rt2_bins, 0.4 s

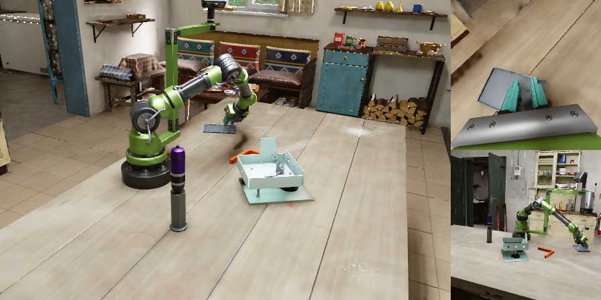R 52 562 796, -55 43 -72, 65 76 -5, 23. Camera 668 -895 1361, -36 84 -41, 91 41 4

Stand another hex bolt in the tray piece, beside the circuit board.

0 129 127 133 156 152 194 171
